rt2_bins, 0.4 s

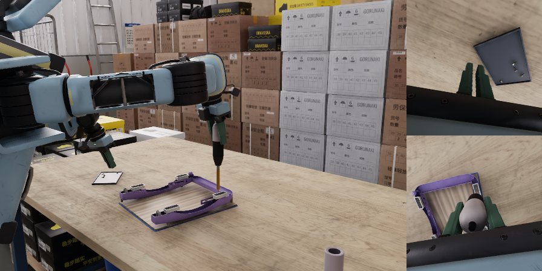R 621 -253 236, 21 -3 -98, -15 -99 0, 35. L 511 229 78, 33 -13 -94, -8 98 -16, 8. Base. Camera -234 -1089 514, 67 71 -22, 72 -69 -2

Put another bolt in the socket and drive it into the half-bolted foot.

0 128 128 128 128 128 128 255 127 141 124 119 156 216 235 128 128 128
